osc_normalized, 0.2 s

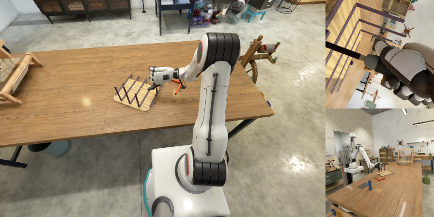R 707 153 152, 80 51 -32, -52 85 6, 0, tips 92 136 112, 31 53 97, 8 54 79, -17 56 74, -41 64 74. Base. Camera 10 148 789, 53 -6 -85, -12 -99 0

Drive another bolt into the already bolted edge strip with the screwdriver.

[0.001, -0.008, 0.010, 0.017, 0.008, -0.001, 1.00, 0.000, 0.000, 0.000, 0.000, 0.000, 0.000, 0.000, 0.000, 0.000, 0.000, 0.000, 0.000, 0.000, 0.000, 0.000, 0.000, 0.000, 0.000]
